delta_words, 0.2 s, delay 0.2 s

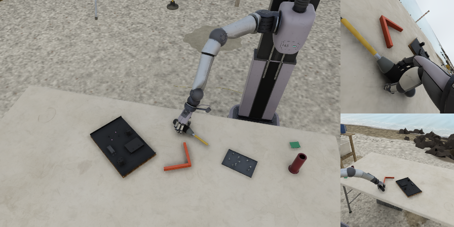R 62 1109 855, 1 100 0, -70 0 -72, 51, tips 13 8 105, 17 71 105, 4 72 105, -10 72 102. Base. Camera 1125, -1 76 65, 100 1 0

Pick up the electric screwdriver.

R right 0 tipaway 0 close 13t500506500i500492500m500492500r500492500 B500500500
